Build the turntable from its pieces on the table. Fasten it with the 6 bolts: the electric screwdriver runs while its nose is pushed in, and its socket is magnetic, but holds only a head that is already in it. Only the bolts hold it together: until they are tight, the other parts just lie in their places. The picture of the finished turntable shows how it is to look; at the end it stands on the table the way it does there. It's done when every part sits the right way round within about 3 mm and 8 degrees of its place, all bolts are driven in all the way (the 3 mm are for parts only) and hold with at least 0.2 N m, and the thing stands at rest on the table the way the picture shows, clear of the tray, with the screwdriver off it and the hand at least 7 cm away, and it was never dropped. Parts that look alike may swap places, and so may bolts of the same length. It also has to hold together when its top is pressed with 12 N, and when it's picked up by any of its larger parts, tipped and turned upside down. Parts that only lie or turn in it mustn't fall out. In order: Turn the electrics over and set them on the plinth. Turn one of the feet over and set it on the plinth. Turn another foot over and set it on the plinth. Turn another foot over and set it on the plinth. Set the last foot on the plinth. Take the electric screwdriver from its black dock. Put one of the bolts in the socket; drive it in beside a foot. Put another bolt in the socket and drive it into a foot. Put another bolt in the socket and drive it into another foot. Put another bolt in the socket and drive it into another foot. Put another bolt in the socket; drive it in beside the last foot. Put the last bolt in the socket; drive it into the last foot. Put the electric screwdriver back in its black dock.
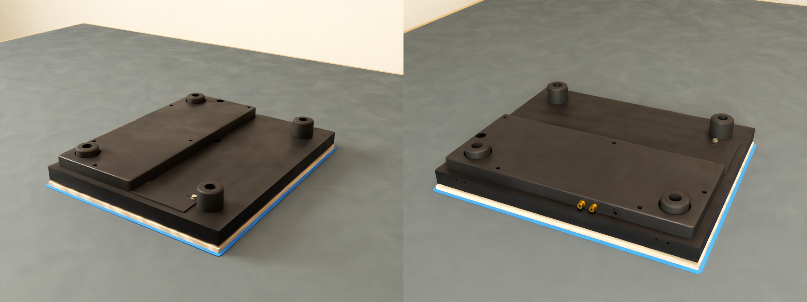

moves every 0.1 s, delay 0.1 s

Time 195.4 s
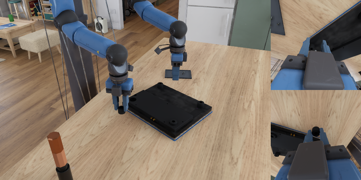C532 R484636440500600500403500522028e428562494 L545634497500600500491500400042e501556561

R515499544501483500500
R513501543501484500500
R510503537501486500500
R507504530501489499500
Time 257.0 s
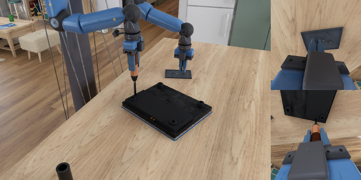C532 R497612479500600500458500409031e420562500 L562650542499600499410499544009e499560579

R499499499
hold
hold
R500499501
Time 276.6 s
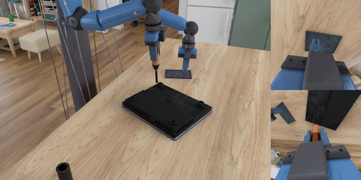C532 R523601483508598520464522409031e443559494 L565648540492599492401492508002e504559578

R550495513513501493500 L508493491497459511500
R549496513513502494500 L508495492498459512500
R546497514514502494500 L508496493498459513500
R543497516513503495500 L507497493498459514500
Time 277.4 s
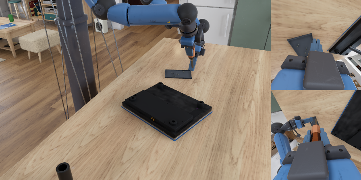C532 R562600494524582553467558426031e471546486 L572644532477591467471461413002e517555576

R506501506 L504497493502461520500
R502500503 L505497492502462521500
L505496492502463522500
L505493491502464522500
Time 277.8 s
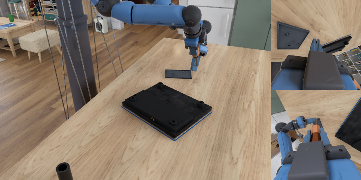C532 R566600497526579555467561428031e474544486 L575643529474585454536465414002e524552576

R500499500 L504491490502467521500
L502489489502472520500
L501487489502478516500
L501488490501484512500
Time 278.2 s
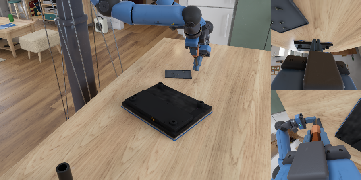C532 R566601497526579555467561428031e474544486 L576639525472577443581488443002e528550576

L500490492500490508500
L499493495500496504500
L499496497500499501500
hold
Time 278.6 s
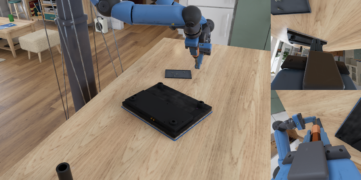C532 R566601497526579555467561428031e474544486 L577635521472575440590500457002e527550576

L499499500500500500500
hold
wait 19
R500499501
R500501502
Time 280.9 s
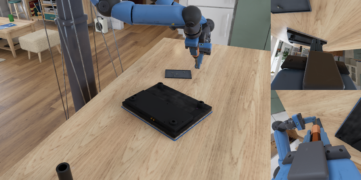C532 R566601497526579555467561428031e474544486 L577635521472575440590500457002e526551576

R500503503
R501504504 L500499501
R501504504
R501504504
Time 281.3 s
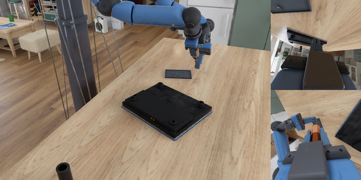C532 R566602498526579555467561428031e474544486 L577635521472575440590500457002e526551576

R501504504501501500500
R499498500500500500500 L500498500500500500500
hold
hold
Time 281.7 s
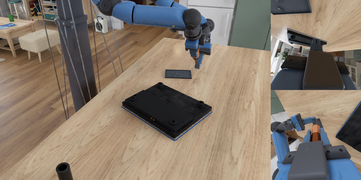C532 R567603499526579555467561428031e475544486 L577635522472575440591500457001e526551576

hold
R500499500
hold
R501500502
R501502503
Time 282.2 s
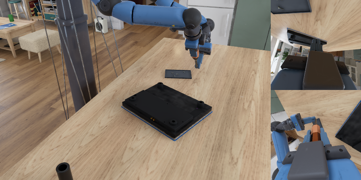C532 R566603499525579555467561428031e475544486 L577635522472575440591500457002e526551576

R501503504 L499499500
R502504505
R501504504
R500503503
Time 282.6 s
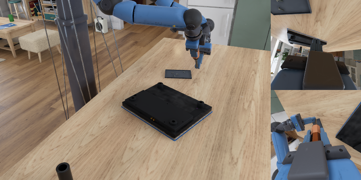C532 R567604500525579555467561428031e476543486 L577635522472575441591500458001e526551576

hold
hold
R499500501
R498498499
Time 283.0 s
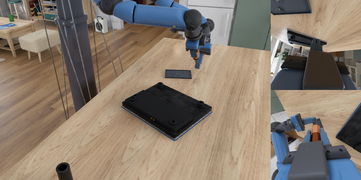C532 R567604500525579555467561428031e476543486 L577635522472575441591500458001e526551576

hold
R499500500
hold
hold
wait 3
